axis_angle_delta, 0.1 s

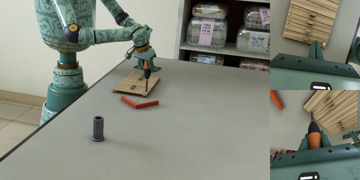R 545 -224 141, 23 40 -88, -87 49 -1, 37. L 432 42 62, 2 -44 -90, -100 -5 0, 2. Base. Camera 902 -1881 643, -23 91 -34, 96 27 6

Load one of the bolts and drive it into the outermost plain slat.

right position: 0.0 0.0 -0.4; rotation: -0.38 0.87 0.31 0.1; gripper: 0.0
left position: 0.6 -4.8 0.2; rotation: -0.99 -0.09 0.05 5.5; gripper: 0.0
